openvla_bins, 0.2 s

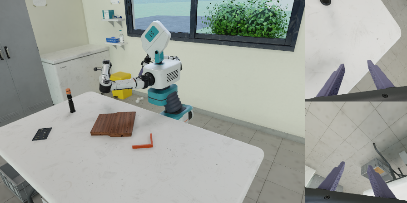R -142 -278 2337, -46 79 40, -3 44 -90, 66. L -442 -119 1964, -22 76 61, -32 -65 69, 66. Base. Camera 875, -4 -90 -44

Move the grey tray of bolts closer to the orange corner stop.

126 129 127 128 126 128 132 128 128 127 128 126 127 132 167 128 130
